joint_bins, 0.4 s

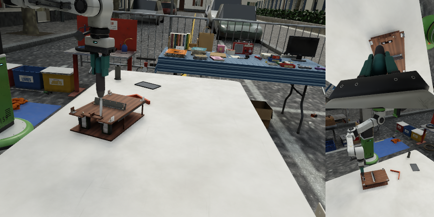R joints 85 78 -90 71 -101 87 94, 723 -411 1021, 0 0 -100, -95 31 0, 32. Torso joints 546. Base. Camera 1051 -1332 1266, -9 93 -36, 99 13 7

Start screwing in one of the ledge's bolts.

128 126 127 127 127 126 127 0 128 128 128 128
